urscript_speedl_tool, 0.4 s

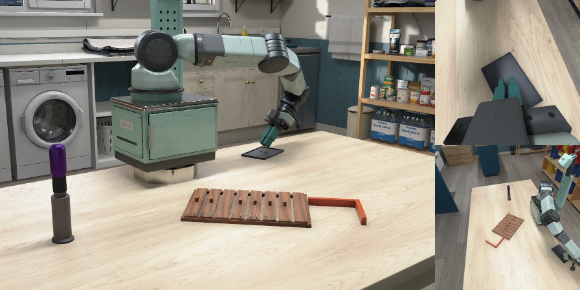R 177 442 1856, -52 77 -37, -57 1 82, 10. Camera 1243, 0 24 97, 100 -1 0

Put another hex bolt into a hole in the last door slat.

speedl(in_tool([-0.027, -0.005, 0.028, 0.00, 0.00, 0.00]), a=5)
rq_move(228)
